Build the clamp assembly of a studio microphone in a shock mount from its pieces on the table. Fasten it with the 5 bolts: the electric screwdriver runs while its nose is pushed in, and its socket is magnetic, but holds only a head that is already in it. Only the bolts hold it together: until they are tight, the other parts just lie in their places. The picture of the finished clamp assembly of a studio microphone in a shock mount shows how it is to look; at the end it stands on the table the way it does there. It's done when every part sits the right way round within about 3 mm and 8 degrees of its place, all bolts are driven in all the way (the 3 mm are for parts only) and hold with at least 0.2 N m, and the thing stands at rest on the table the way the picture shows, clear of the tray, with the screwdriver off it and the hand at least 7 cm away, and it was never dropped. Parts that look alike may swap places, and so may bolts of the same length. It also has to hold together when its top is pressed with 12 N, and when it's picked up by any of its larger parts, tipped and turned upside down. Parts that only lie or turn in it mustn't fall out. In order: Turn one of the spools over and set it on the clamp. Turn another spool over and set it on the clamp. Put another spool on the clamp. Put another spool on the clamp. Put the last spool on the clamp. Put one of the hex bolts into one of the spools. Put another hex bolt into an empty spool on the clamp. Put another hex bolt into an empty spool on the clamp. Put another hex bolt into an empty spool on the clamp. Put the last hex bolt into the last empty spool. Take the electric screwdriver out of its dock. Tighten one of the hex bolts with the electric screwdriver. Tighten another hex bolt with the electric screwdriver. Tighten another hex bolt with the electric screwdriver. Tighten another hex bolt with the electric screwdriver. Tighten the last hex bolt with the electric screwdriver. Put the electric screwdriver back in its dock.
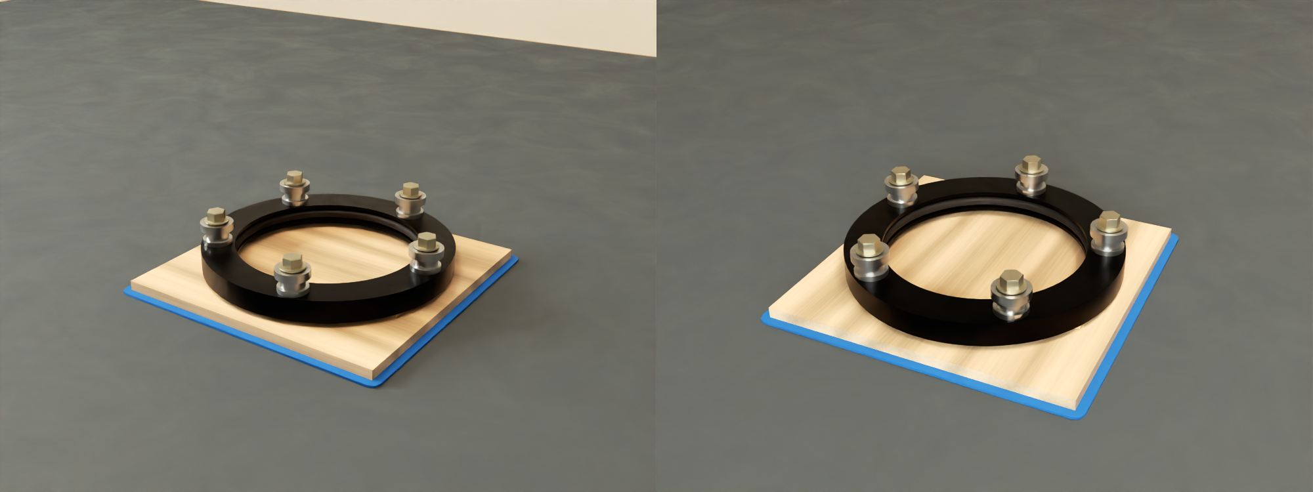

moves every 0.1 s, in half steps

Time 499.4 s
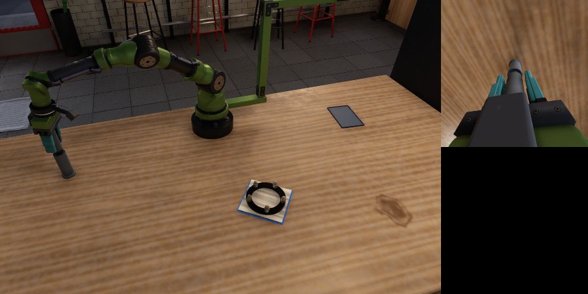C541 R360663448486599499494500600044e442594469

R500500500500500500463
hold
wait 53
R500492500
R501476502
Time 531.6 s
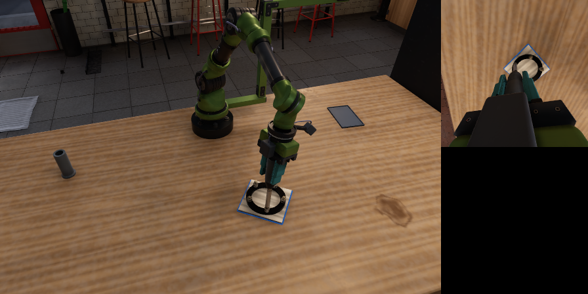C541 R528655401487599490444501583034e511577477

R498506501
R500504500
R500504500
R500506500
hold
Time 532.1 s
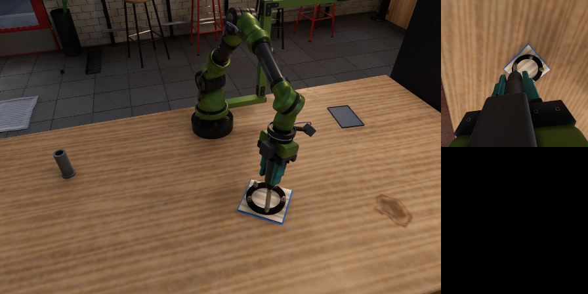C541 R528656401487599490444501583034e511577477

R498502501
R498498501
hold
R500500500
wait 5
R498504497504500499500
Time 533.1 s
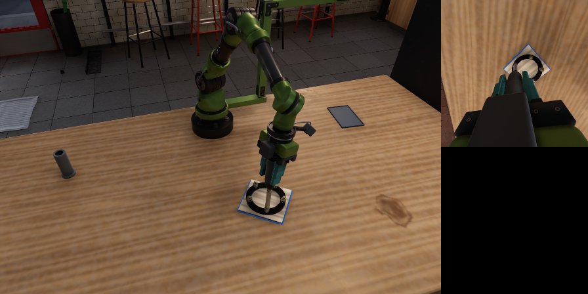C541 R528656401488599490444501583034e511577477

R496506495
R498508497503500498500
R499508498
R500508500
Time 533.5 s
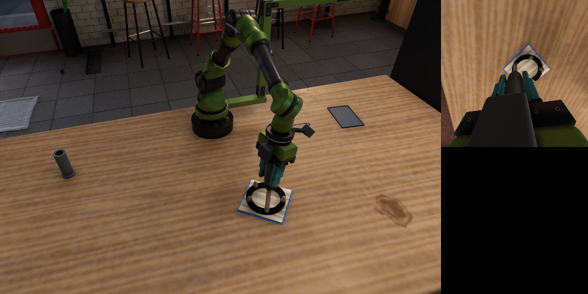C541 R528656401489599493444500583034e511578476

hold
hold
R500508500
hold
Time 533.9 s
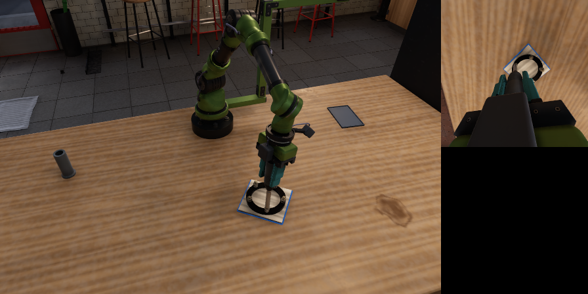C541 R528656401489599493444500583034e511578476

hold
hold
hold
R500508500
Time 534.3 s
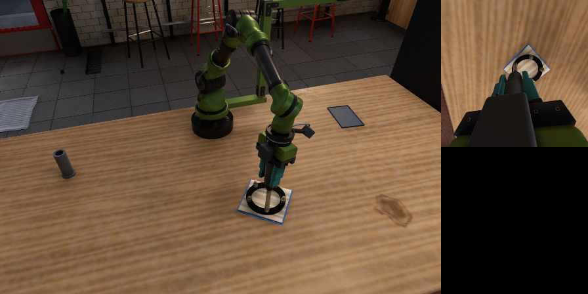C541 R528656401489599493444500583034e511578476

hold
R500508500
hold
R500508503
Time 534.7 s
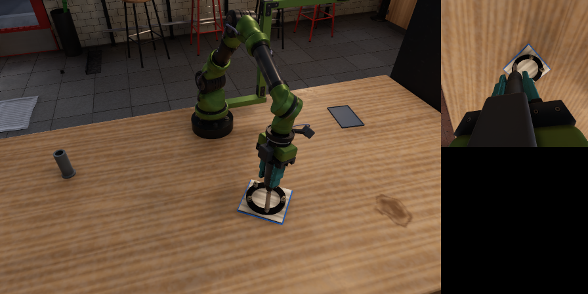C541 R528657401489599493444500583034e511578475

hold
R500508500
R500508500
hold
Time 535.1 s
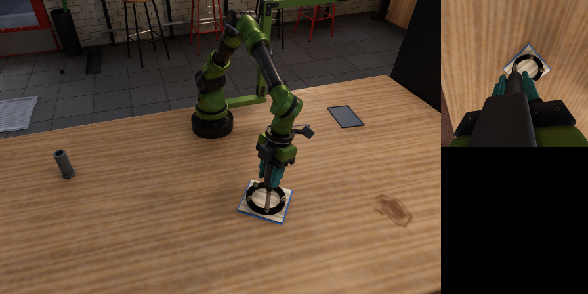C541 R528657401489599493444500583034e511578475

hold
hold
hold
R500508500
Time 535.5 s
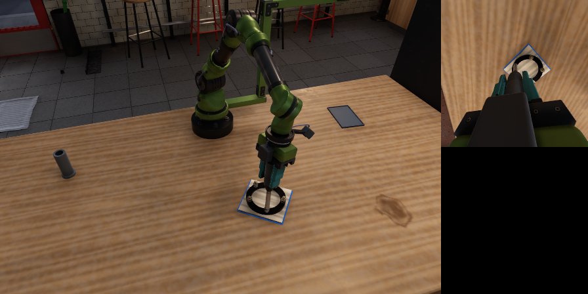C541 R528657401489599493444500583034e511578476

hold
R500508500
hold
hold
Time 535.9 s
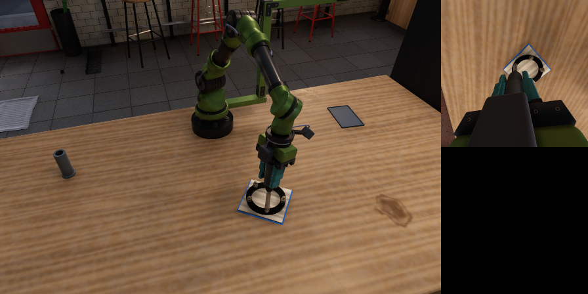C541 R528657401489599493444500583034e511578475

R500508500
hold
R500508500
hold
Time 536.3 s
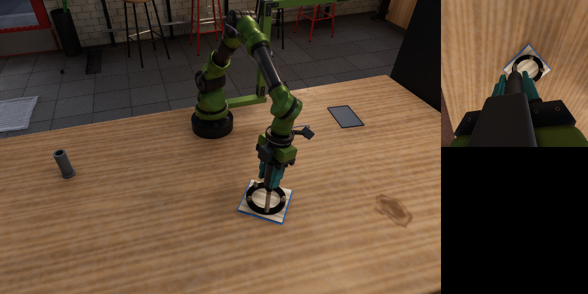C541 R528658401489599493444500583034e511578475

R501510502
hold
hold
R500506500
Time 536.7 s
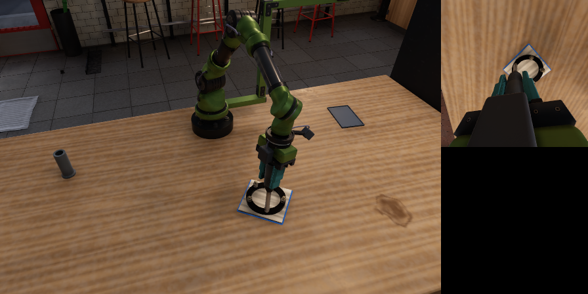C541 R528658401489599493444500583034e511578475

hold
hold
hold
hold
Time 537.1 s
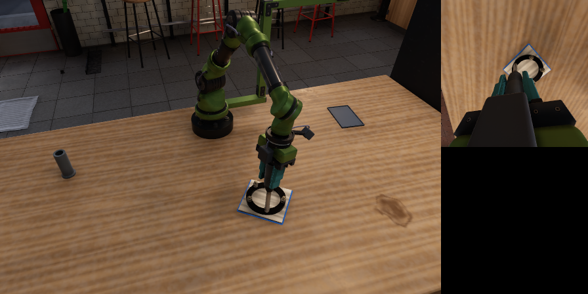C541 R528658401489599493444500583034e511578475

hold
hold
R498502501
R498478501
R500456503
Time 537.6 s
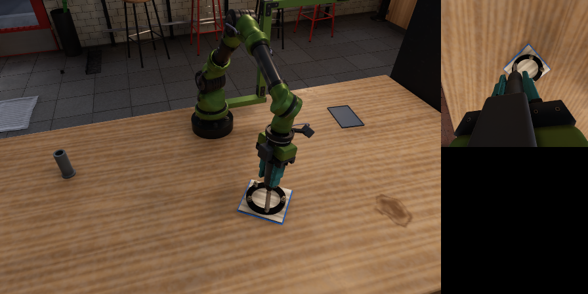C541 R527655401489599493444500583034e511578476

R502454503
R511468504500500503500
R525484513
R540490522502500503500
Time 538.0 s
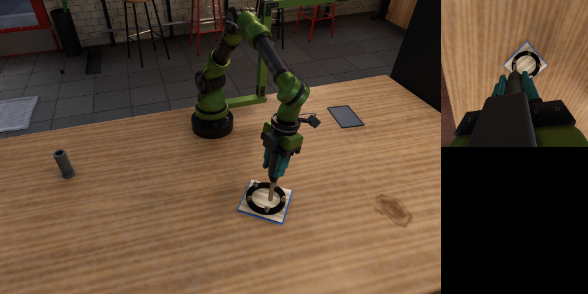C541 R531649403488599493444499583034e511577478

R551494526502500503500
R554496527502500503500
R542496521
R527496515
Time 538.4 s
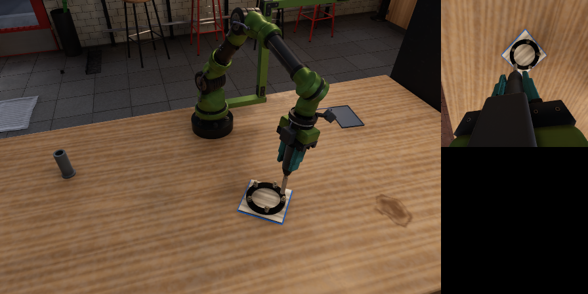C541 R541649408486599494444497583034e515577479

R513496507500500500500
hold
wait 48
R500500500
R503506500
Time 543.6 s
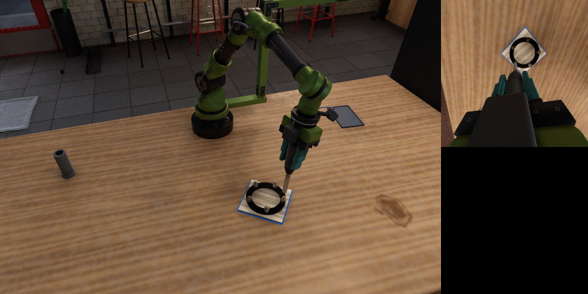C541 R542648408486599494444497583034e516577480

R503512500
R503518500
R500518500
R498516501
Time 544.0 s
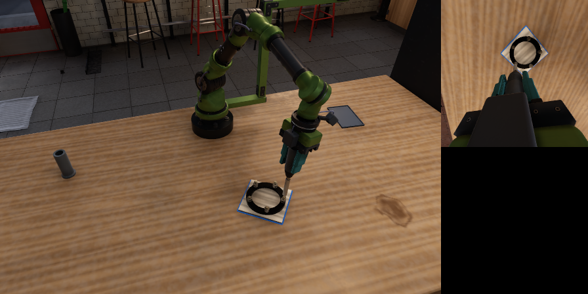C541 R542652408486599494444497583034e516578479

R500510500
R500506500
R500504500
R500504500
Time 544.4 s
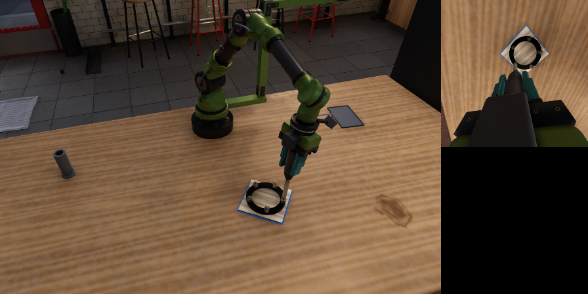C541 R542654409486599494444497583034e516578479

R500504500
R500506503
R498508501
R498508501
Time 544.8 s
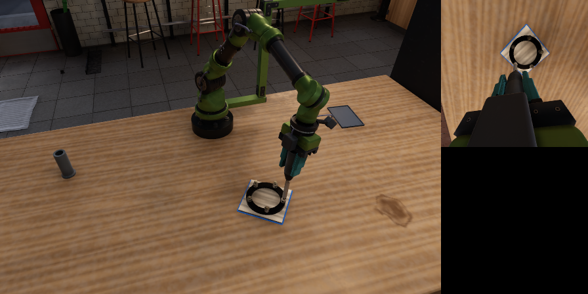C541 R542655409486599494444497583034e516578479

R498510501
hold
R496508501
R497502500
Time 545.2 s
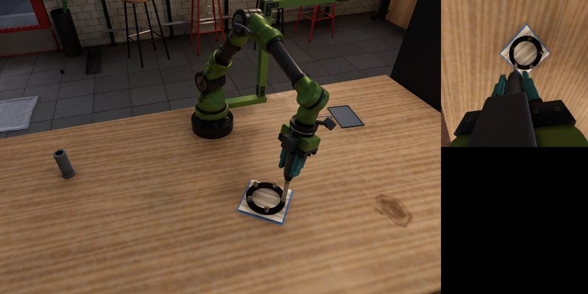C541 R542656409486599494444497583034e516578479

R500500500
R500500500
hold
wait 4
R498500501500500500500
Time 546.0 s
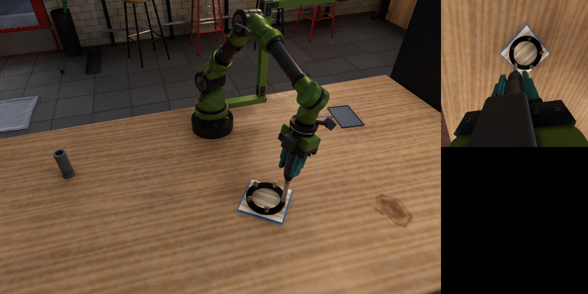C541 R542656409486599494444497583034e516578479

R494504502499500496500
R490508503498500494500
R494508502499500496500
R497508500
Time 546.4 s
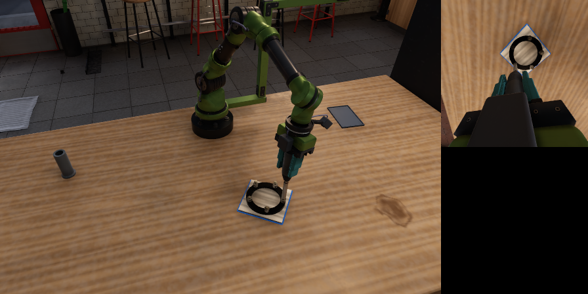C541 R541656409489599493444500583034e514577480

hold
hold
R498508501
R498510501
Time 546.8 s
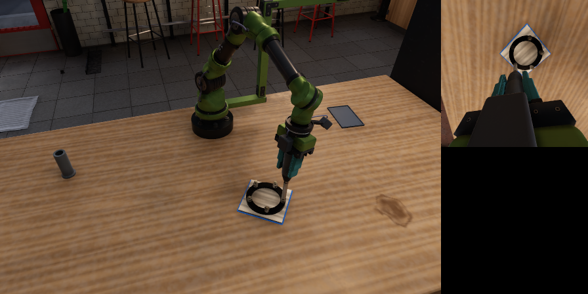C541 R541656409490599493444500583034e514577480

hold
hold
hold
R500510500
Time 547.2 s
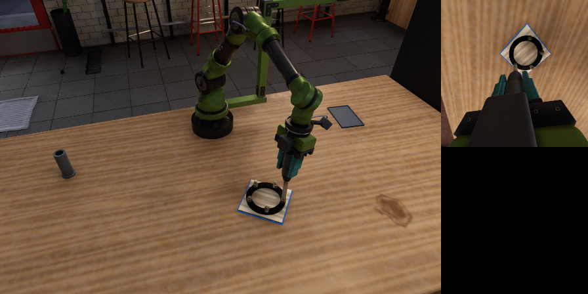C541 R541657409490599493444500583034e514577480

hold
hold
hold
hold
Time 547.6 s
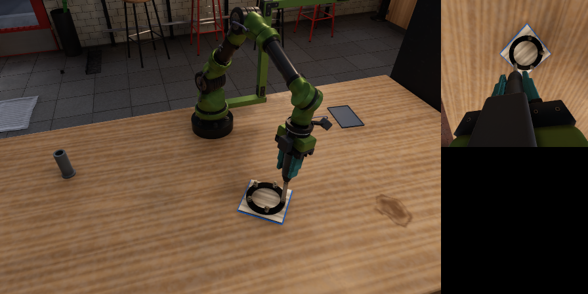C541 R541657409489599493444500583034e515577480

hold
hold
R498508501
hold
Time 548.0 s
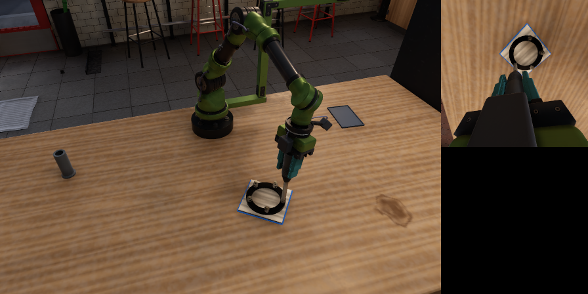C541 R541657409490599493444500583034e515577480

R498508501
hold
R500508500
R500508500
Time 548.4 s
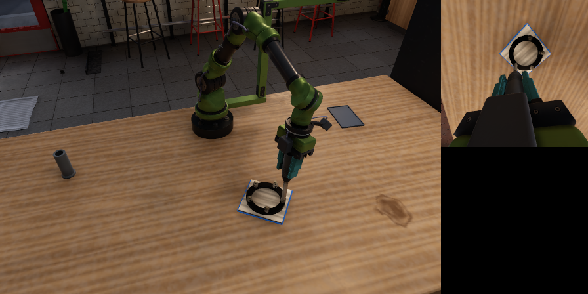C541 R541657409489599493444500583034e515577480

hold
R498510501
hold
hold
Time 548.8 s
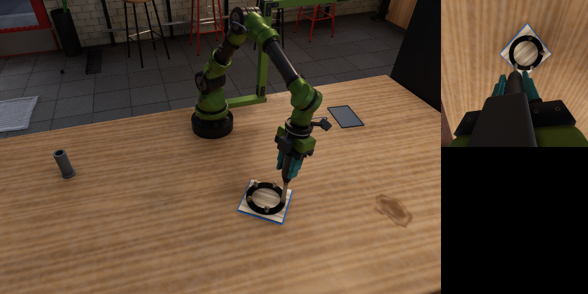C541 R541658409490599493444500583034e515577480

hold
hold
R500508500
hold
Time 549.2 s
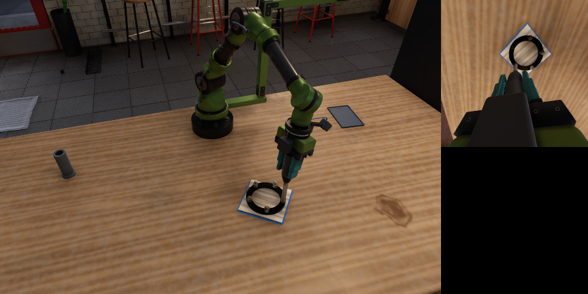C541 R541658409489599493444500583034e515577480

R498508501
R498508501
hold
R499508498
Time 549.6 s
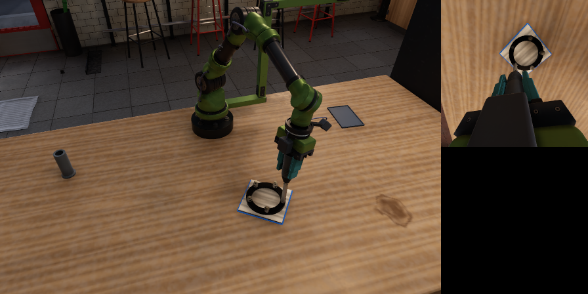C541 R541658409490599493443500582034e515577480

hold
hold
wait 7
R498488501
R498462501
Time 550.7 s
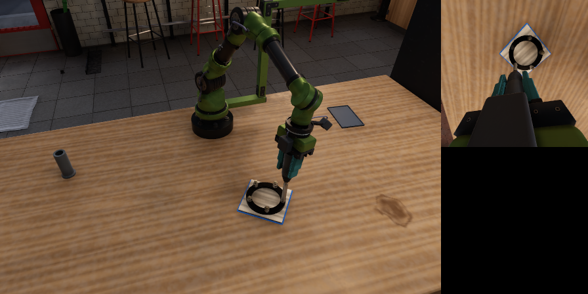C541 R541656409490599493444500583034e515577480

R498454504
R495460506500500500500
R489476521498500497500
R484486541496500495500
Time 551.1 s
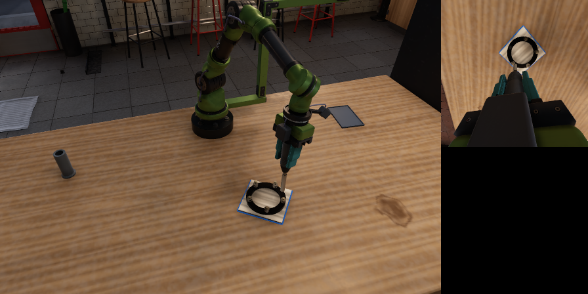C541 R539649413491599492444502583034e512574483

R479492554495500494500
R474496561497500492500
R476498554498500494500
R485496537
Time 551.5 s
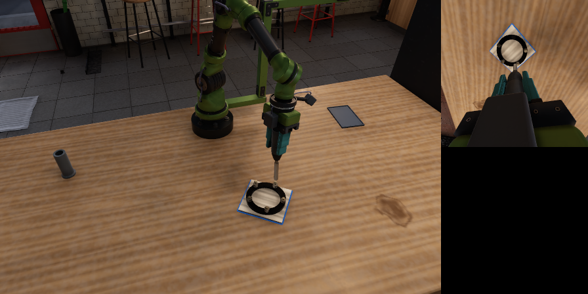C541 R534649424495599489444506582034e503567494

R493496521499500498500
hold
hold
hold
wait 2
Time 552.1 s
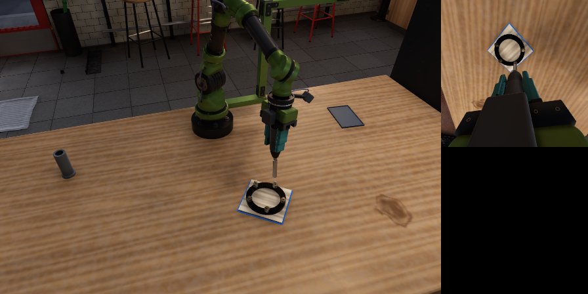C541 R534649426496599489444507582034e501566497

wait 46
R500500500
R501504502
R502512503
R504518502
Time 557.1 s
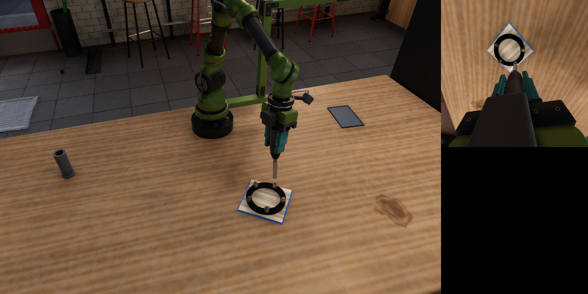C541 R534651426496599489444507582034e501566496

R503518500
R503514500
R500512500
R500508500
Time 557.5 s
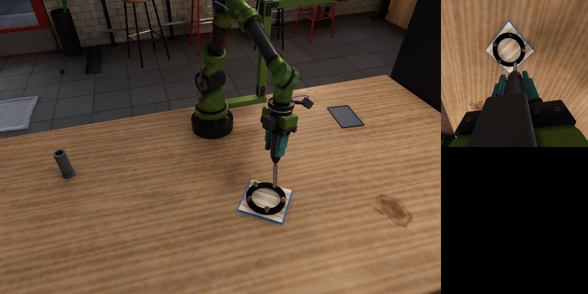C541 R534654426496599489444507582034e502567495

R500504500
R500504500
R500504500
R500504500
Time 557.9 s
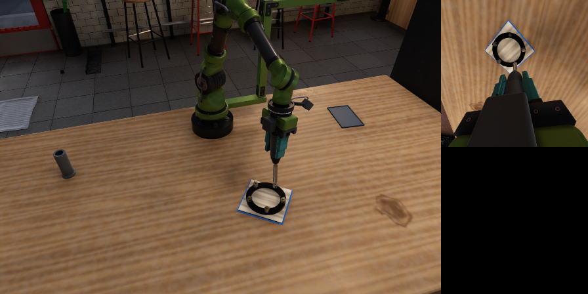C541 R535655426496599489444507582034e502567495

R500508500
R500510500
R500510500
R500510500
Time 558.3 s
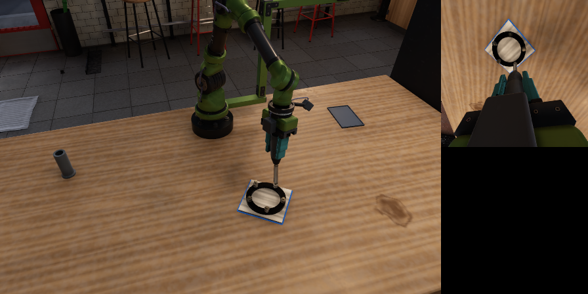C541 R535655426497599489444508582034e503567495

hold
R498504501
R498498501
hold
